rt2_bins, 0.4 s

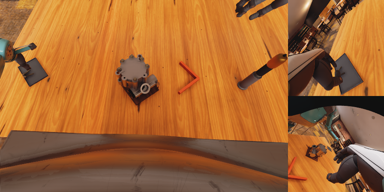R 535 -298 309, 15 40 -90, -22 90 37, 48, tips 15 16 124, 21 78 125, 4 79 125. L 477 556 73, -5 6 -100, -65 -76 -1, 5, tips 17 -33 107, 18 -62 108, 6 -43 74. Base. Head 3 66. Camera 122 3 594, 40 2 -92, 4 -100 0

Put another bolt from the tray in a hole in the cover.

0 128 128 128 128 128 128 127 128 128 128 128 128 128 128 128 128 126 164 98 109 108 162 242 128 128 128 128 128 128 128 128 128 128 128 128 128 128
